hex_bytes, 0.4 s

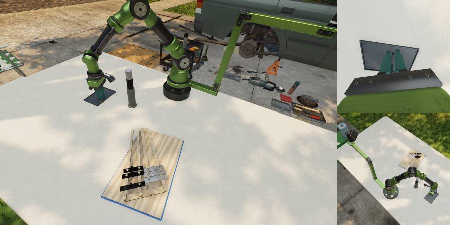R -328 547 663, 0 100 0, -9 0 -100, 13. Camera 562, 6 69 72, 100 -8 0

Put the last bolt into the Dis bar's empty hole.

803800806800800800FFE
